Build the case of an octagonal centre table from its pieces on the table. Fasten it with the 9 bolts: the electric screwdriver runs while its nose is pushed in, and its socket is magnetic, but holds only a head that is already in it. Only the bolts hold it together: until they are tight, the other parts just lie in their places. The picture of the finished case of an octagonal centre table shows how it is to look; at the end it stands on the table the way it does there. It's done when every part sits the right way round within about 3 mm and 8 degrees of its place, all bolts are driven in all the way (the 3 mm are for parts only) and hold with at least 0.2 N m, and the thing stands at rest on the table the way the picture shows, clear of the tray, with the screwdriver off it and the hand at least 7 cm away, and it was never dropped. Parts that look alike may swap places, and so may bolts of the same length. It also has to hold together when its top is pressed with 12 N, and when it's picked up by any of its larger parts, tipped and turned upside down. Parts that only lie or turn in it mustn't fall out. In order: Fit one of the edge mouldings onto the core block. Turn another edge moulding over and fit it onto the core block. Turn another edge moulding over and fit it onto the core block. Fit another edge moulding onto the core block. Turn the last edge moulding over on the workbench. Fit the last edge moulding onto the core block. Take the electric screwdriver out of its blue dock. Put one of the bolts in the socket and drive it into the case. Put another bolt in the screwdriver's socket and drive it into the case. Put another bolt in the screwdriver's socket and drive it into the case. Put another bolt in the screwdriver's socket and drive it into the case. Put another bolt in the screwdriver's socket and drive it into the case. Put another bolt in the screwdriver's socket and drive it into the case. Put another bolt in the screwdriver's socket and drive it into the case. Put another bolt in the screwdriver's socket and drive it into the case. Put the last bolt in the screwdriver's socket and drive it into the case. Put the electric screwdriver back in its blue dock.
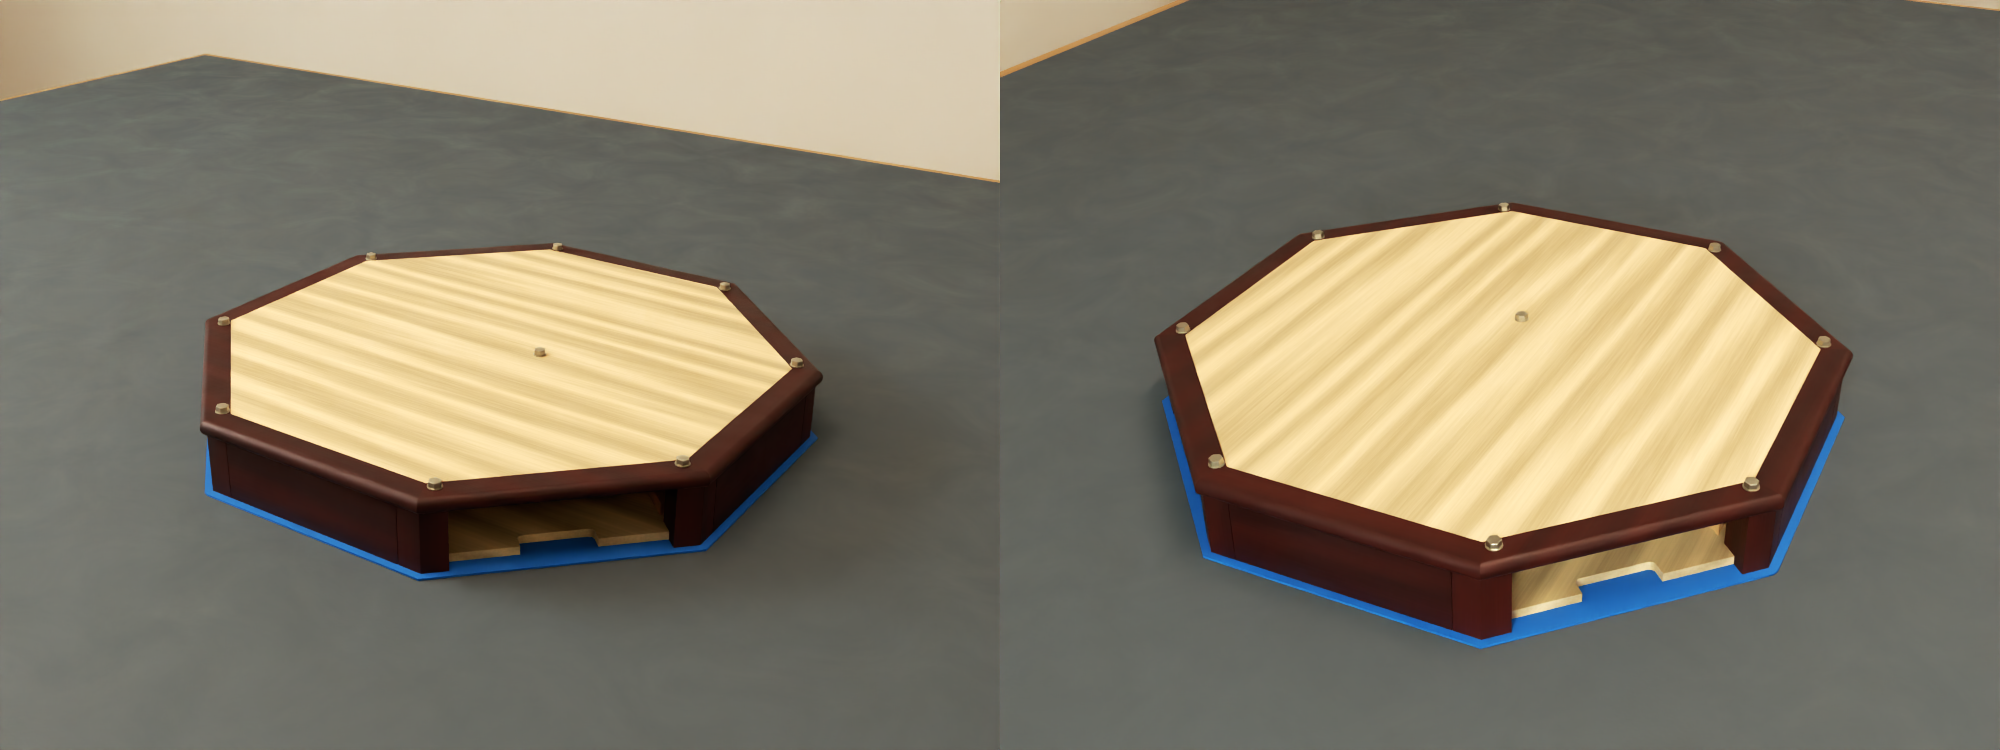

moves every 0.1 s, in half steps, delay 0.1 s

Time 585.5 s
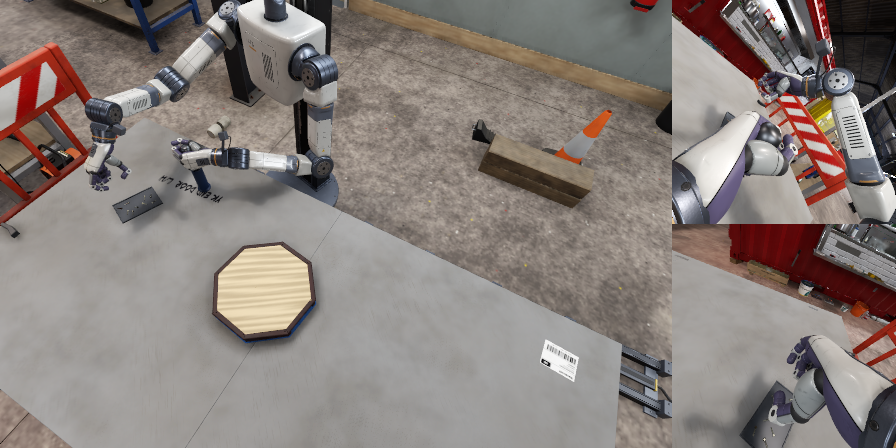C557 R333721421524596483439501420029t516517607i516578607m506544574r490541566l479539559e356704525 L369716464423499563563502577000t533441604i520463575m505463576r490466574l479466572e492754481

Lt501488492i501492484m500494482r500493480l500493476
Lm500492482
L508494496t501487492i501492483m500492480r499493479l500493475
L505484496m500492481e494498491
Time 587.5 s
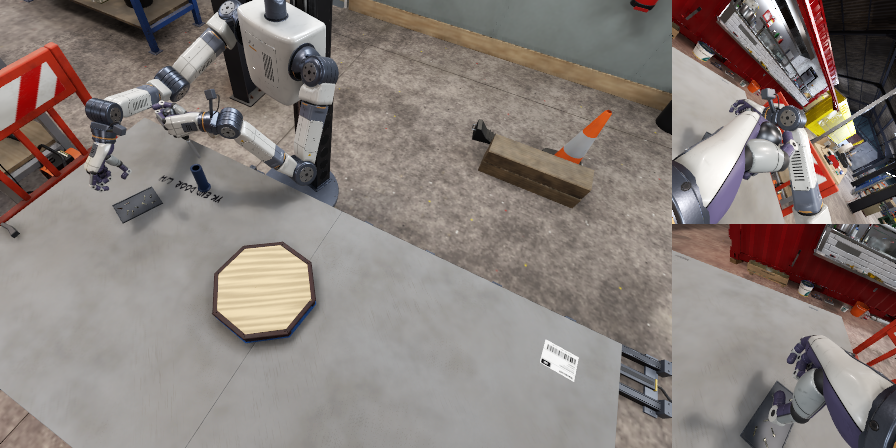C557 R333721421524596483439501420029t516517607i516578607m506544574r490541566l479539559e356704525 L369679463422501563563500578000t535437602i519465573m506466573r491471569l479471568e476744462

hold
Li500492480
hold
Lt498489493m500491477
Li501492480
Lt498489494l499488475
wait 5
B499501502
B498508512
Lt497488492 B495519527
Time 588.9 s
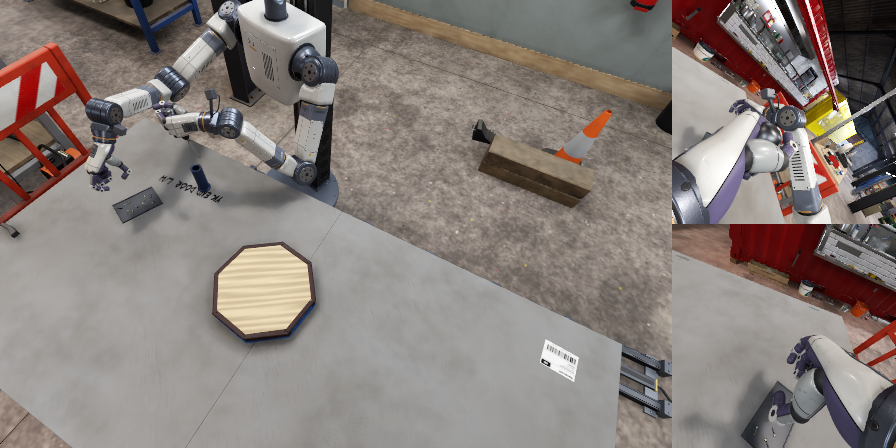C557 R334721420524596483440501420029t516517607i516578607m506544574r490541566l479539559e356704525 L370679463422501563563500578000t535437604i519465573m505466573r491471569l479472568e476744462

Ll499488476 B492531544
B491540557
L508498496 B491547565
B493549568
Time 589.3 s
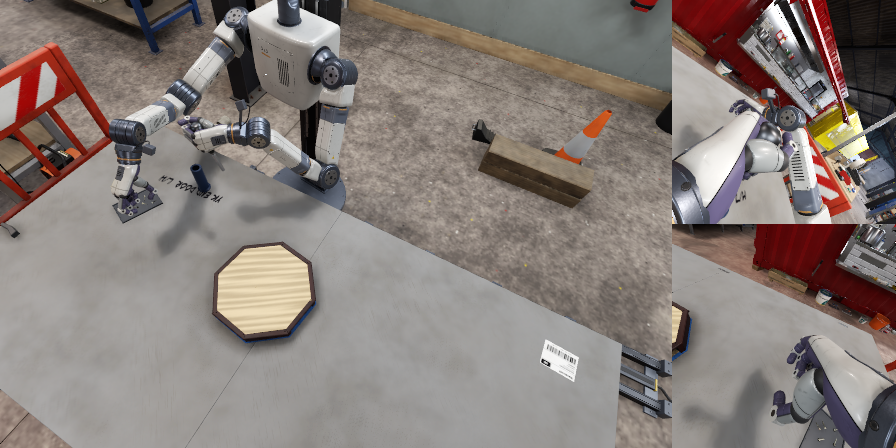C557 R367722397526596487452501413029t516517607i516578607m506544574r490541566l479539559e371704507 L396679443414501551551500586000t535437604i519465573m505466573r491471569l479471568e497744459

B495548566
Lm501490478 B498541558
Li501493479l498488476 B501533547
L493498503498500499500 B501522532
